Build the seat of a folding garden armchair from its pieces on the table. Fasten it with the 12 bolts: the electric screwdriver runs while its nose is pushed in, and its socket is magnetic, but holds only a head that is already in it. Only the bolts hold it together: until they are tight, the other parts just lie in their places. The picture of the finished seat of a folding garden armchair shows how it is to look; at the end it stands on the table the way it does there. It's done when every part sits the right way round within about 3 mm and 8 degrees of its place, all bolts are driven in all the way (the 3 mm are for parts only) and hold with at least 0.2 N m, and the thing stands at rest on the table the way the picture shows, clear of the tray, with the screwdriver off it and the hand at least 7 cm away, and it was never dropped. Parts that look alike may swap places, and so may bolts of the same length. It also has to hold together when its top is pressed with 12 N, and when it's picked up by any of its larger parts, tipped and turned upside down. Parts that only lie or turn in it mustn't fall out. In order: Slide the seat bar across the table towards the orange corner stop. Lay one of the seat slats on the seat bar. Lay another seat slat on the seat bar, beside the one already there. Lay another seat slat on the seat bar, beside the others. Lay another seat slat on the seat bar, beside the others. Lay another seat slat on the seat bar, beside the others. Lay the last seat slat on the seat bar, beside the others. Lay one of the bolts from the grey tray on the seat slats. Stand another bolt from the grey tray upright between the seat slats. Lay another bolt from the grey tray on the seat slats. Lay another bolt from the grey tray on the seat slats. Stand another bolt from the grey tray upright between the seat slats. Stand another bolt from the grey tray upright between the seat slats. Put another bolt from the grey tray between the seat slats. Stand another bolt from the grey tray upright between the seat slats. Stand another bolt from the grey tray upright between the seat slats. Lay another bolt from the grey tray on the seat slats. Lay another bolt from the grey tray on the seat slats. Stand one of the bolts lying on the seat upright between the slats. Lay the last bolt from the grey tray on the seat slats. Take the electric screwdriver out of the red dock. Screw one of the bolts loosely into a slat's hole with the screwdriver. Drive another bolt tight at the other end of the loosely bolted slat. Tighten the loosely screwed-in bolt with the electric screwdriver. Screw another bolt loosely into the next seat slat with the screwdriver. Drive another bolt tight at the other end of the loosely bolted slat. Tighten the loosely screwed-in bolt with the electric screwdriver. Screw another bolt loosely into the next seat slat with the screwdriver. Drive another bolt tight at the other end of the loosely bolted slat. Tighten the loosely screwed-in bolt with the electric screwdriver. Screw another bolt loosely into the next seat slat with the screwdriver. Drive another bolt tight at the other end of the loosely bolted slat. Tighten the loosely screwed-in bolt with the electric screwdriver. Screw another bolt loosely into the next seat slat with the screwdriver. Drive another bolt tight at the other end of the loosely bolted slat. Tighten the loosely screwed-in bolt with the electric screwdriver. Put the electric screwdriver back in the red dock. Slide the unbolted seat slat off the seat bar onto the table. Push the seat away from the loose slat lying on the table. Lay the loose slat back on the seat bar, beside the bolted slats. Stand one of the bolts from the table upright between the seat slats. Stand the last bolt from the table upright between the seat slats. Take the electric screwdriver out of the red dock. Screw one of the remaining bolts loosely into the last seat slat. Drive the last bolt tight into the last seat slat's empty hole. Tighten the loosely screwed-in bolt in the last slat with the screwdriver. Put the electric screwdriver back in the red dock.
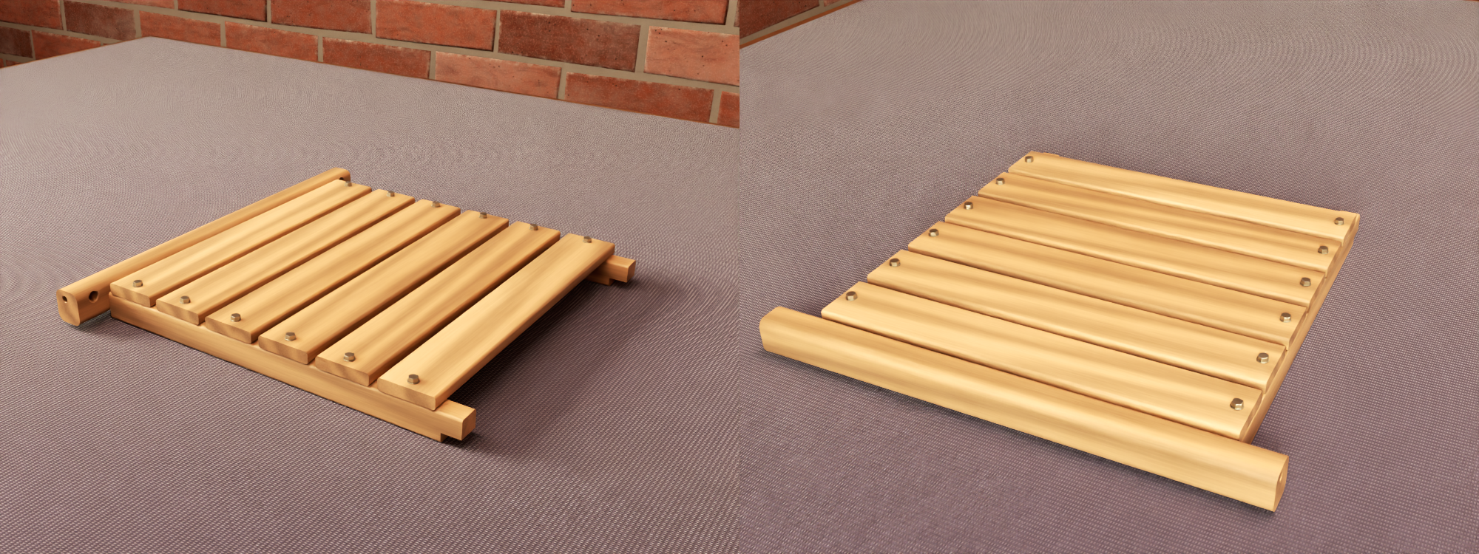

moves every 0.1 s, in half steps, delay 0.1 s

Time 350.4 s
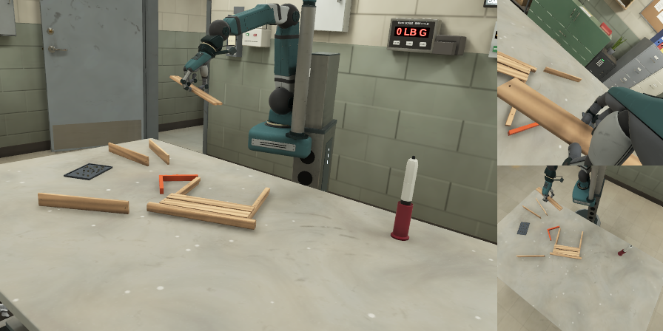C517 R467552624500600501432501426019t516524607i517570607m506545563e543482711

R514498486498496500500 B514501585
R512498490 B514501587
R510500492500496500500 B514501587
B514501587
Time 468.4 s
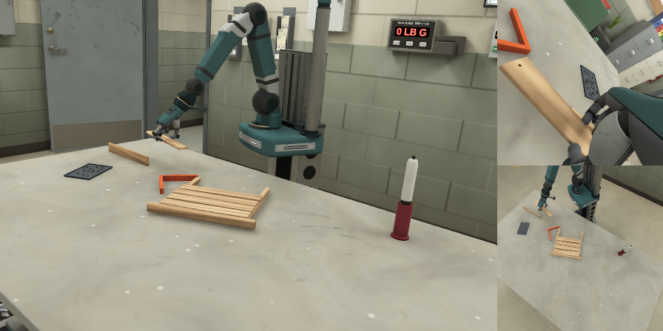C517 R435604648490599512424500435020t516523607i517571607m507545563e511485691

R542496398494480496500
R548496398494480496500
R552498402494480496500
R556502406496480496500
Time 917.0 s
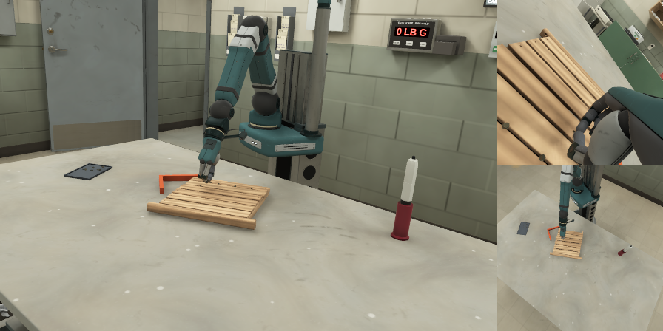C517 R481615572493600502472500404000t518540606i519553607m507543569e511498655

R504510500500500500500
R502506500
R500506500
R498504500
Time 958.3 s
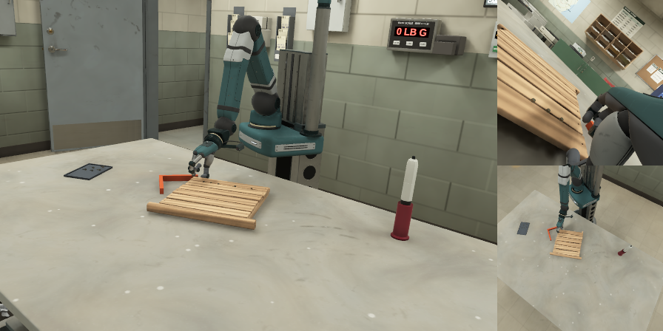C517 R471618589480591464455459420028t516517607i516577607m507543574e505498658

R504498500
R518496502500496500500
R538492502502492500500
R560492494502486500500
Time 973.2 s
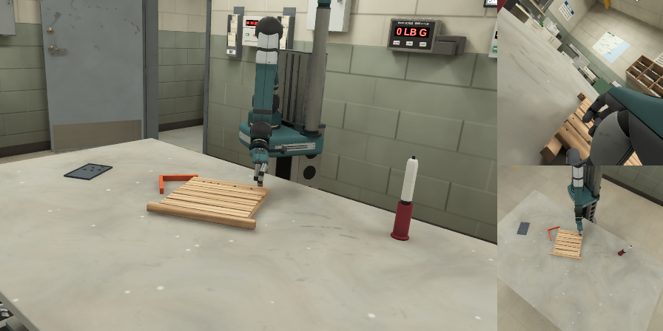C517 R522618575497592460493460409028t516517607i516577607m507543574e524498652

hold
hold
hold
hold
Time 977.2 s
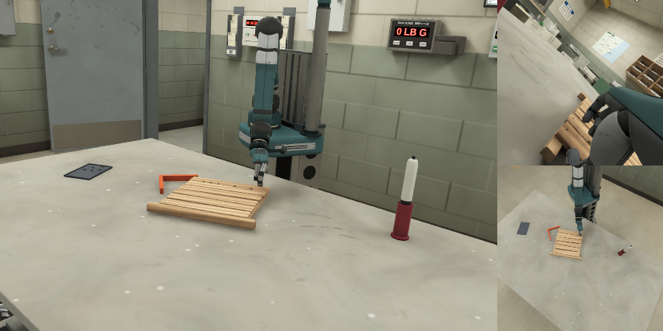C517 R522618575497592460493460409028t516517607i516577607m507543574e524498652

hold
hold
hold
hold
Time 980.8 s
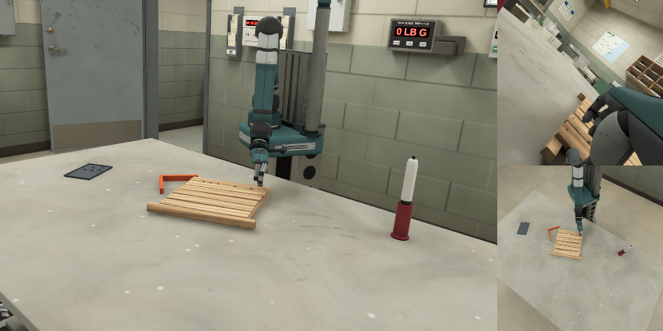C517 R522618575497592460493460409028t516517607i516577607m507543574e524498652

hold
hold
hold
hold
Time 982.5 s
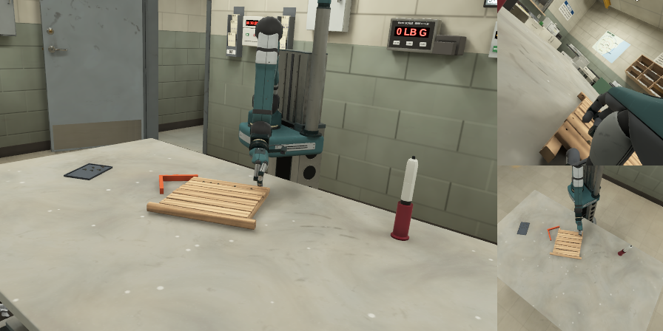C517 R522618575497592460493460409028t516517607i516577607m507543574e524498652

hold
hold
hold
hold
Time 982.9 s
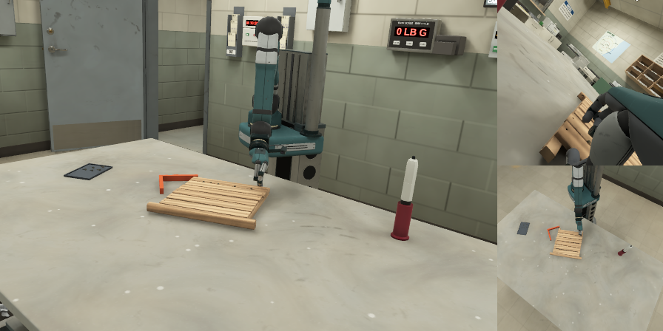C517 R522618575497592460493460409028t516517607i516577607m507543574e524498652

hold
hold
hold
hold
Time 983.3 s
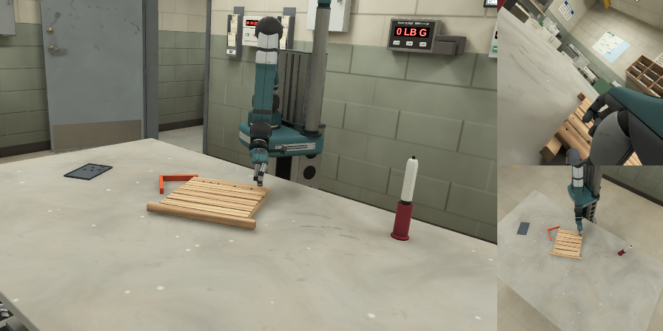C517 R522618575497592460493460409028t516517607i516577607m507543574e524498652

hold
hold
hold
hold
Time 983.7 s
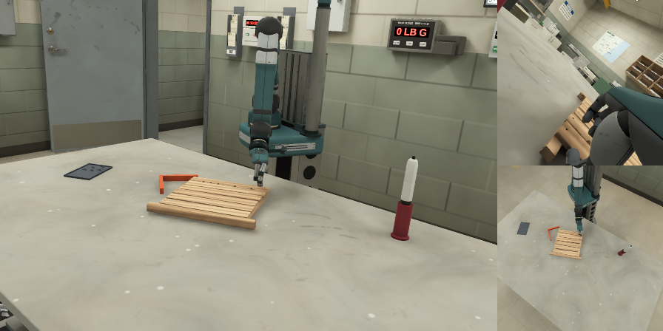C517 R522618575497592460493460409028t516517607i516577607m507543574e524498652

hold
hold
hold
hold
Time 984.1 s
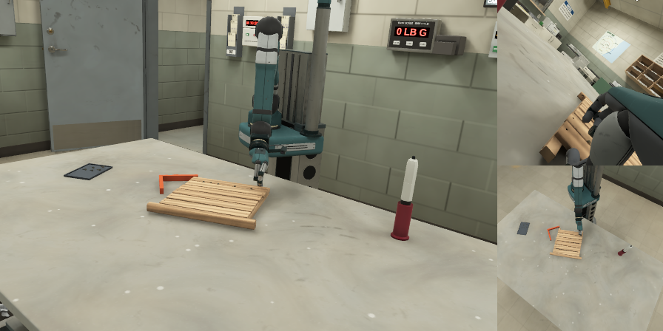C517 R522618575497592460493460409028t516517607i516577607m507543574e524498652

hold
hold
hold
hold
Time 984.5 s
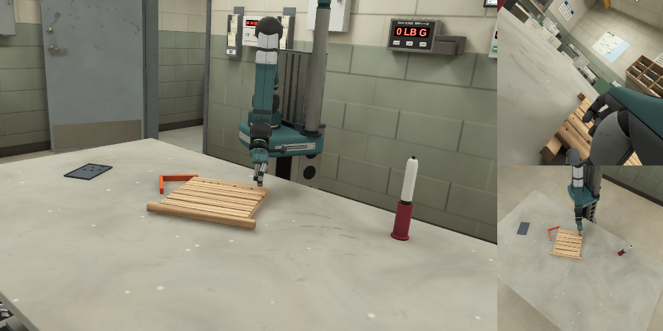C517 R522618575497592460493460409028t516517607i516577607m507543574e524498652

hold
hold
hold
hold
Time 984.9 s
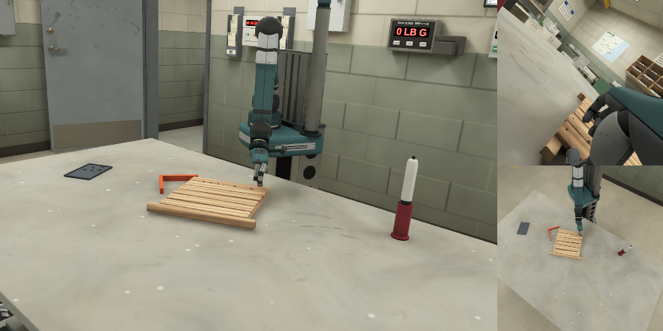C517 R522618575497592460493460409028t516517607i516577607m507543574e524498652

hold
hold
hold
hold
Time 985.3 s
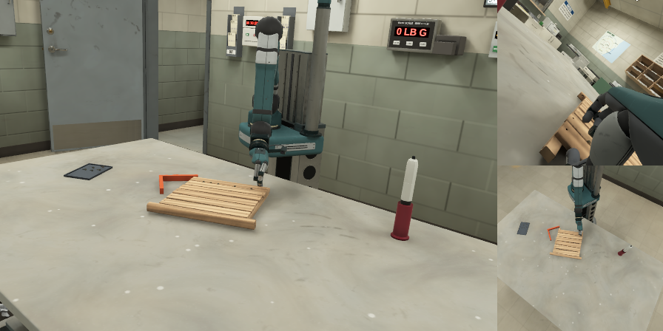C517 R522618575497592460493460409028t516517607i516577607m507543574e524498652

hold
hold
hold
hold
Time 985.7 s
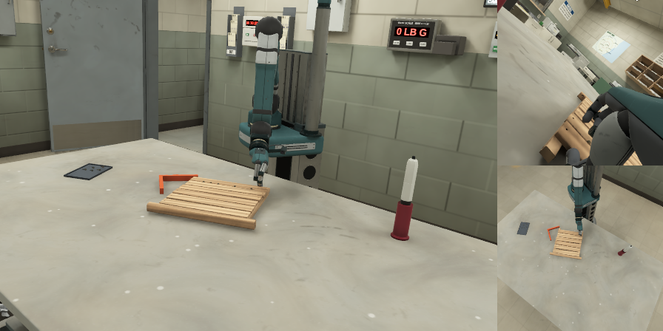C517 R522618575497592460493460409028t516517607i516577607m507543574e524498652

hold
hold
hold
hold
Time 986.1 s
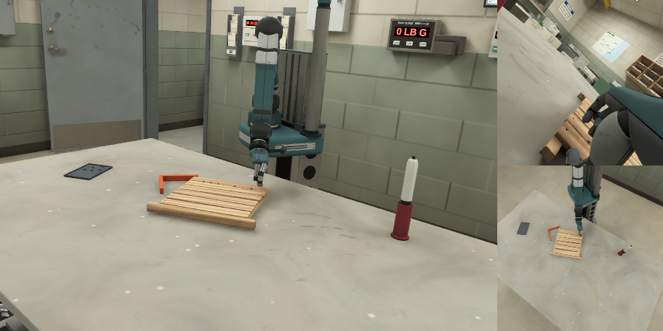C517 R522618575497592460493460409028t516517607i516577607m507543574e524498652

hold
hold
hold
hold
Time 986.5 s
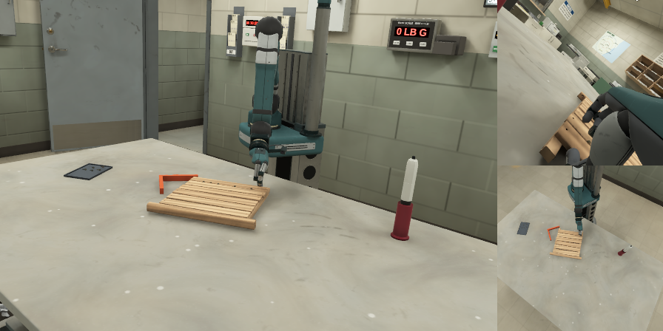C517 R522618575497592460493460409028t516517607i516577607m507543574e524498652

hold
hold
R492498506498502500500
R478494518498506500500
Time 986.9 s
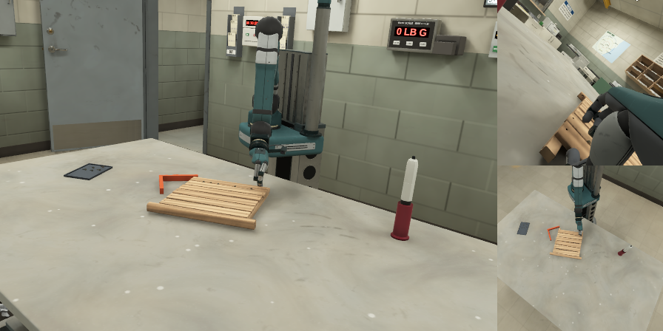C517 R522618575497592460493460409028t516517607i516577607m507543574e524498652

R456492526500512500500
R434494526500516500500
R422498526500520500500
R416500526500520500500
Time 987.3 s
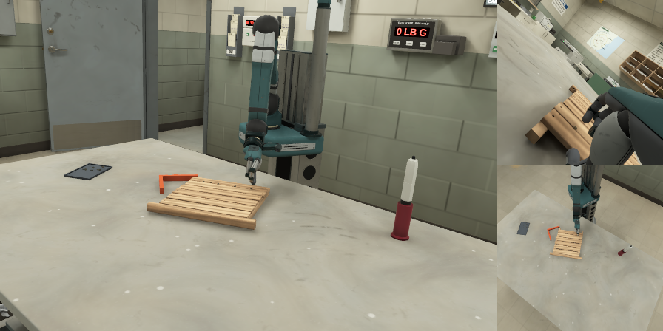C517 R514617579494591460486459410028t516517607i516577607m507543574e521496655

R416500526500520500500
R414502524500522500500
R412502524500522500500
R412504524502522502500
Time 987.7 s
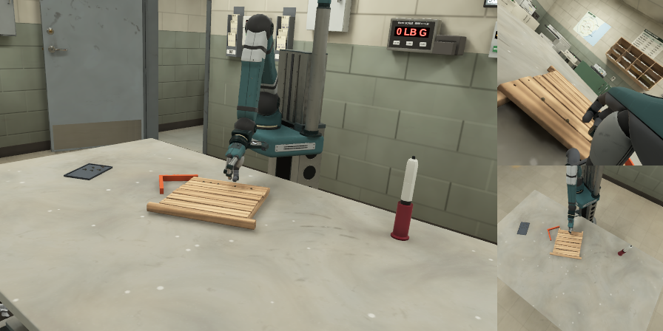C517 R497617584489591461473459413028t516517607i516577607m507543574e515496656

R412502524502520502500
R412498524500520502500
R424500520500518500500
R442506514500514500500
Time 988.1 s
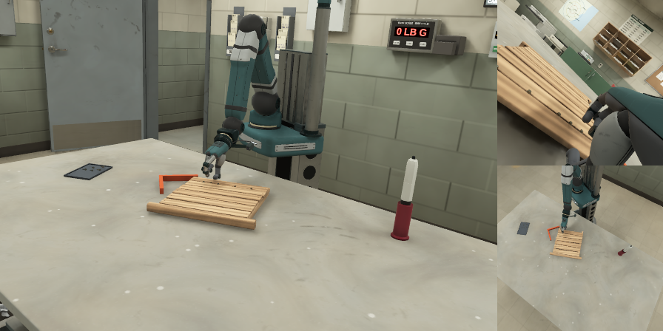C517 R479617589483592463460460417028t516517607i516577607m507543574e508497658

R464506506
R482504500
R492500498
R496500496
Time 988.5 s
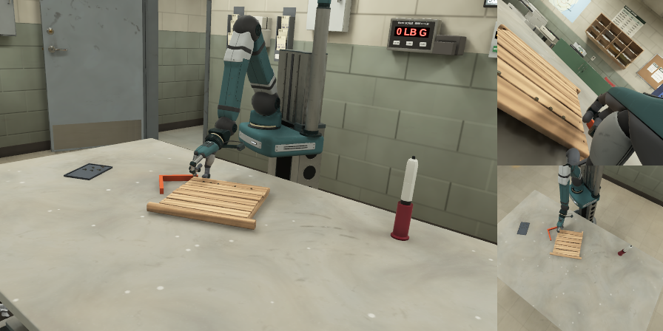C517 R471618590481592465455460420028t516517607i516577607m507543574e505498658

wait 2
R498500500
hold
R500500500500500500500
hold
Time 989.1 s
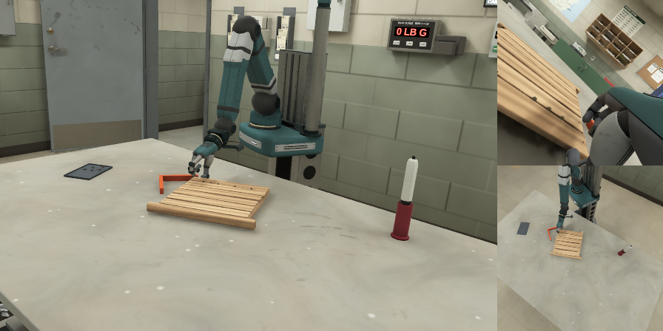C517 R471618590481592465455460420028t516517607i516577607m507543574e504498658

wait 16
R500500498
hold
hold
hold
hold
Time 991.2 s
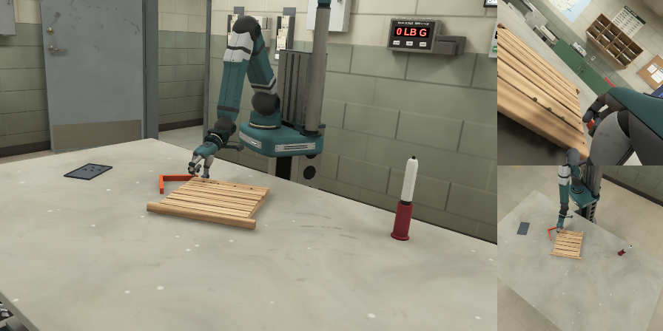C517 R471618589481592465455460420028t516517607i516577607m507543574e504498658

hold
hold
hold
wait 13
R498500498
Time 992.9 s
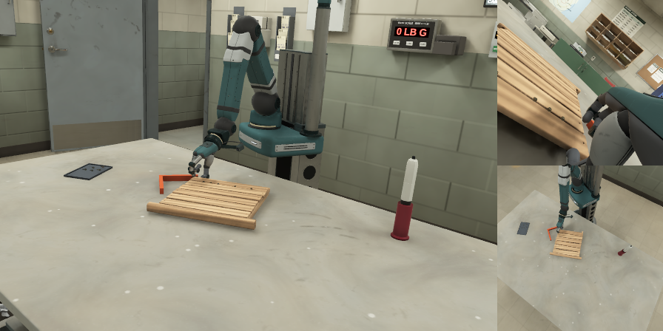C517 R471618589481592465455460420028t516517607i516577607m507543574e504498658

hold
hold
hold
hold
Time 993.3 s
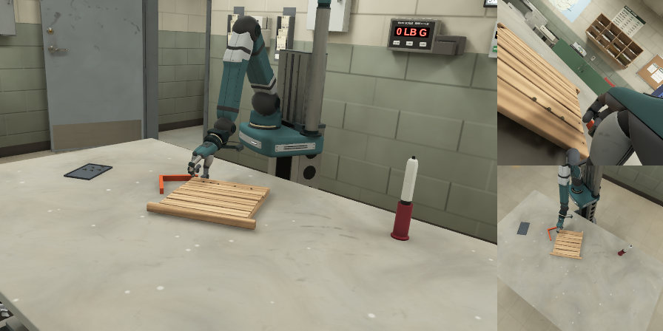C517 R470618589481592465455460420028t516517607i516577607m507543574e504498658

hold
hold
hold
hold
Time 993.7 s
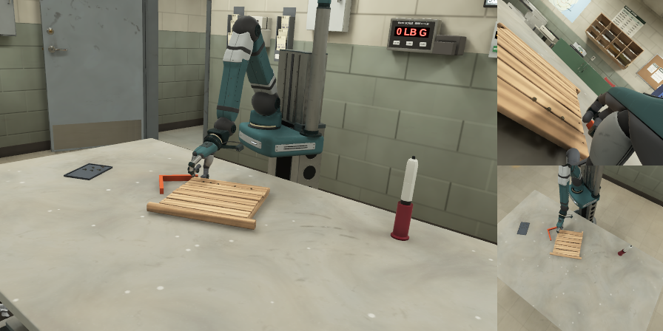C517 R470618589481592465455460420028t516517607i516577607m507543574e504498658

hold
hold
hold
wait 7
R506498500
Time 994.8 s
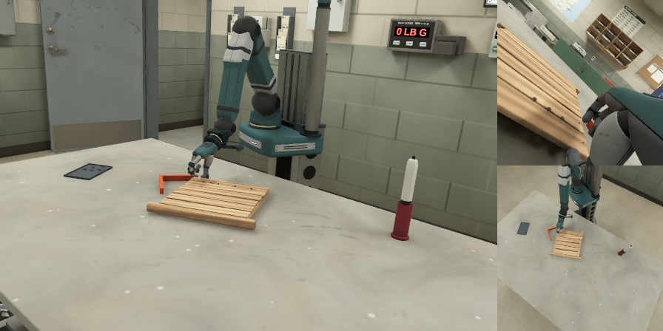C517 R470618589481592465455460420028t516517607i516577607m507543574e504498658

R520492502500496500500
R540488500500492500500
R560492492500486500500
R576498484500482500500
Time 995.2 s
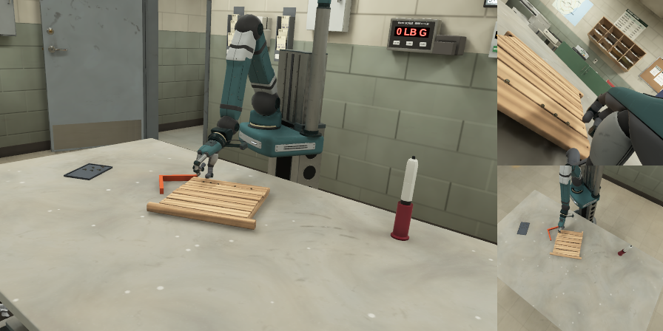C517 R478617589483592464460460418028t516517607i516577607m507543574e508496659

R584500480500480500500
R586500478500480500500
R588500478500478500500
R588498476500478500500
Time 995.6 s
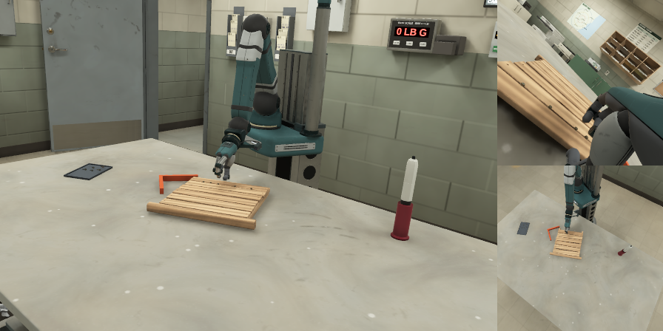C517 R495617585487592462473460413028t516517607i516577607m507543574e514496657

R588498474500478498500
R590500472500478498500
R590500474500478498500
R586498476500480498500
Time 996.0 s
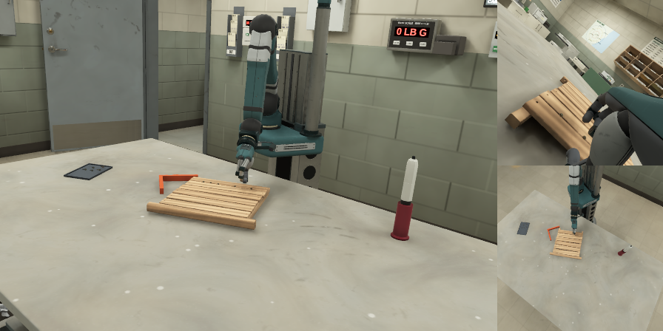C517 R513617579493592461486460409028t516517607i516577607m507543574e521496655

R566504480498486498500
R542510484498490498500
R520508490500496500500
R506502492
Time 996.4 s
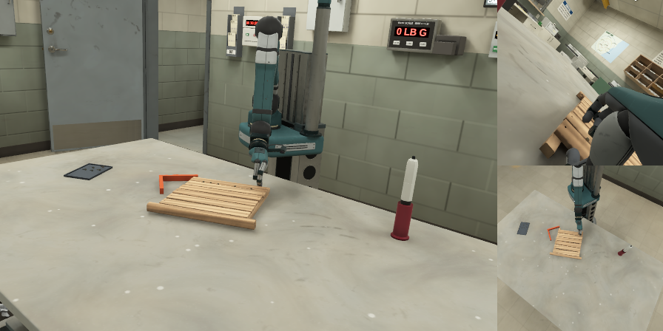C517 R522618576497591460492460409028t516517607i516577607m507543574e524497653

hold
R500500496
R500500498
R500502498
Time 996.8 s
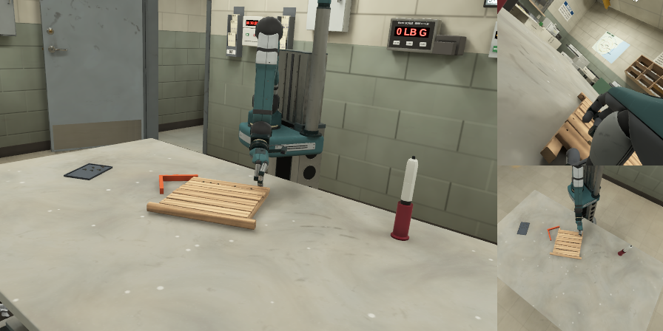C517 R522618575497592460493460409028t516517607i516577607m507543574e524498652

hold
hold
hold
hold
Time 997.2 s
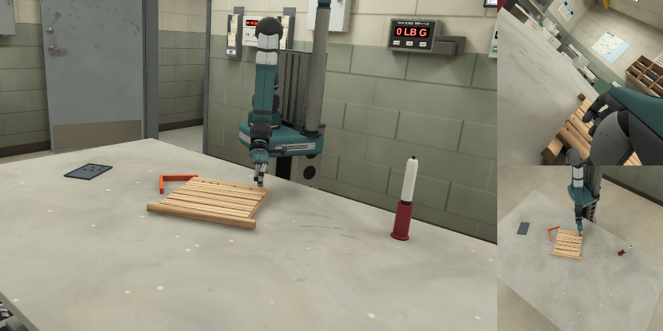C517 R522618575497592460493460409028t516517607i516577607m507543574e524498652

hold
hold
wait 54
R500492504
R504478512500500500500
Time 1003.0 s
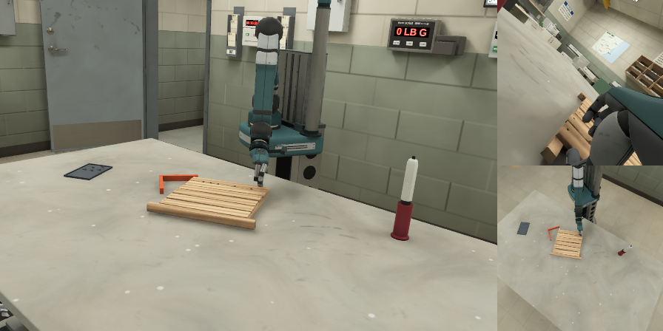C517 R522618575497592460493460409028t516517607i516577607m507543574e524498652

R498460516
R478442510502506500500
R450444500504510500500
R424464490508516500500
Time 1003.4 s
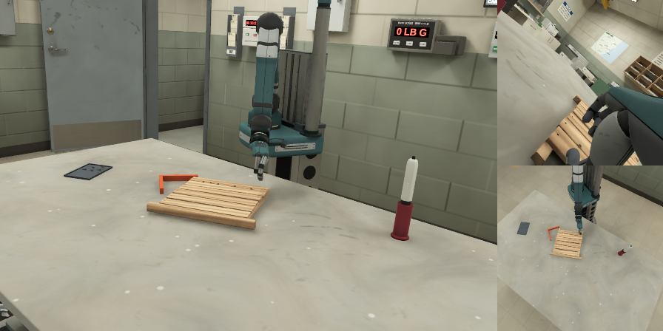C517 R521611577496592460491460409028t516517607i516577607m507543574e525493660

R408488486508518500500
R398498482508520500500
R396498486508520502500
R396496492510520500500
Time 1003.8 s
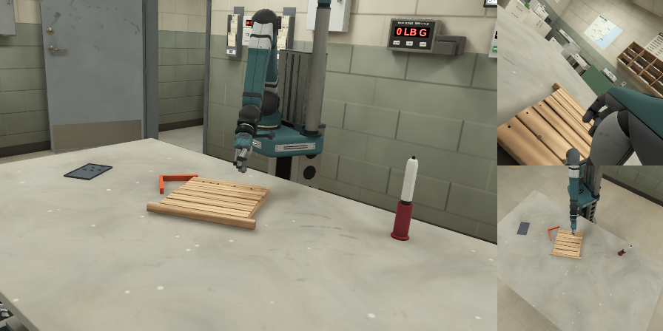C517 R504606575492594466480465409028t516517607i516577607m507543574e520491664

R396494498510520500500
R396494502508518500500
R396496504508518500500
R396500508508518500500
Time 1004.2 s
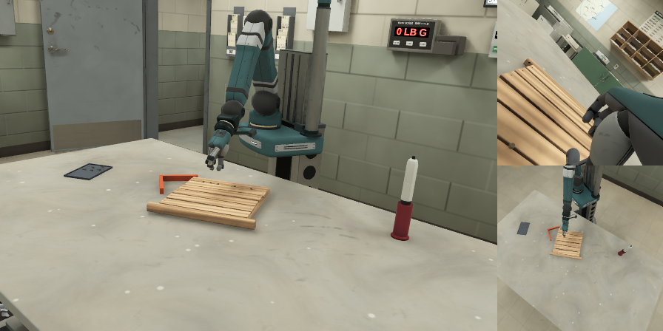C517 R483605573488596473467471410028t516517607i516577607m507543574e514492663

R396500512508518500500
R396498516508518498500
R394496518508518498500
R394498520506518498500
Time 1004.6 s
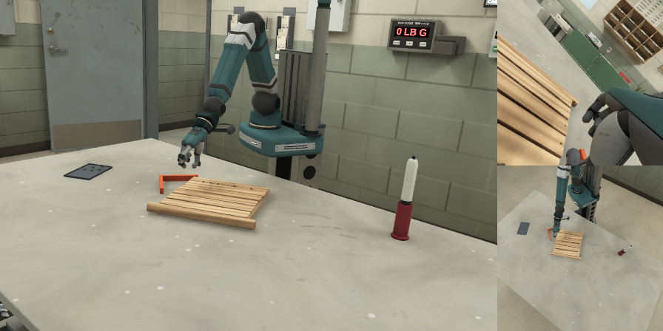C517 R462605575487597481456477413028t516517607i516577607m507543574e507494663

R392496524506518500500t501501499i500499500
R394498528506518498500
R396498532508516498500t500502500
R402502536508516498500t500505499i501496499m500500499
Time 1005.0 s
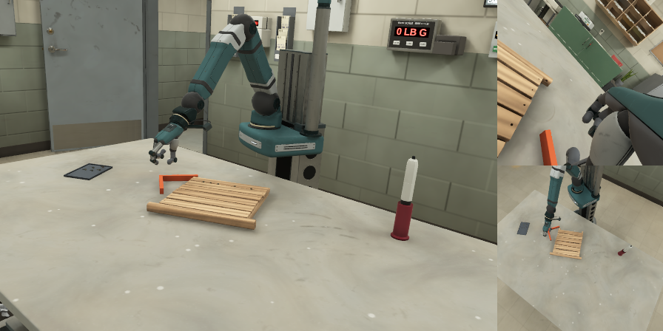C517 R439605580487598488443483420027t517518606i516576607m507543574e497498663

R406504540506516498500t500509499i501492498m500500497
R406506544506516496500t501515496i502486495
R406506546506516496500t501514496i502487495m500500497
R406508550506516496500t502513496i502488496m500500497
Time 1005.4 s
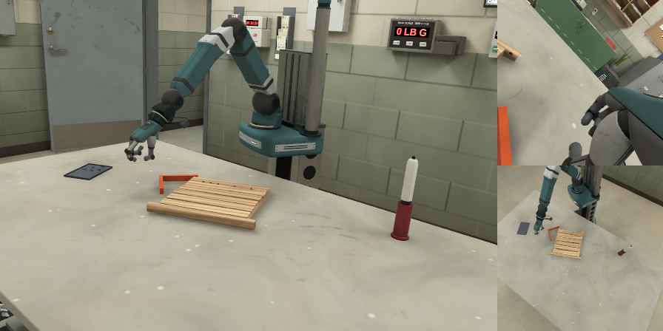C517 R422605587488599494435487425014t517526605i517568605m507543571e491501663

R406510552506516498500t502507499i501494500m500500497
R410512554504516498500t500490504i498509506m500500505
R414514556504516496500t499490505i498509506
R414512558506514496500
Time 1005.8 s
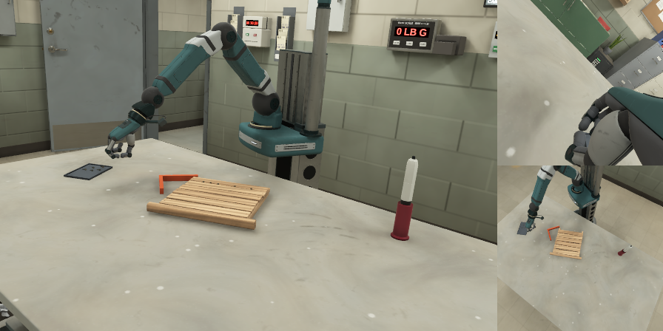C517 R403608597490600499427492432000t518537603i519559604m507543569e483505665

R414512560506514496500t500498500i500499500m500501501
R418510562504514496500t500506497i501492497m500500498
R420510560504514496500t501512495i502487494m500500497
R424518554504512496500t502518492i504483491m500500497
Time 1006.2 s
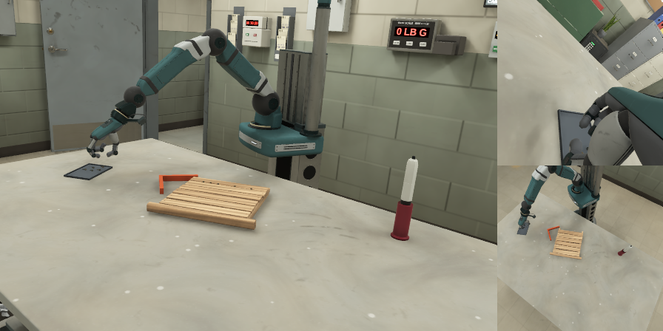C517 R386610609494600503420497440009t517529606i518564607m507543574e474511667

R430528544502510498500t502514494i502487494m500500497
R440540534502508500500t502513495i502490496m500500497
R450542522500506500500t501509496i501492497m500500497
R462538514500504500500t501511494i500490495m500500497
